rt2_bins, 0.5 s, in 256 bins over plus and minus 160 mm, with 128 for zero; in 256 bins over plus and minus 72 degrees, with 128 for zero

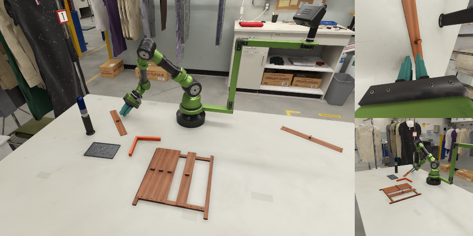R 61 -405 27, 46 -54 -71, 46 -54 71, 14. Camera 987 174 691, -80 -21 -56, -24 97 -2

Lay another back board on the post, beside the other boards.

0 143 122 151 149 147 187 182
